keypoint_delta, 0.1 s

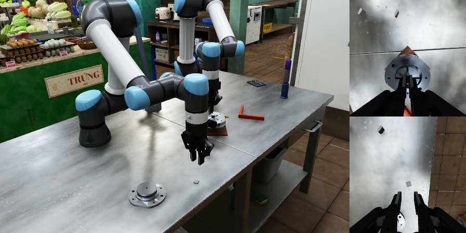R 56 563 838, 0 100 3, 71 2 -71, 27. L 144 544 1218, -1 100 1, -66 -1 75, 4. Camera 673, -2 43 90, 100 4 0

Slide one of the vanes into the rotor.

R499518497498501495498500495 L500500500503499497497499503
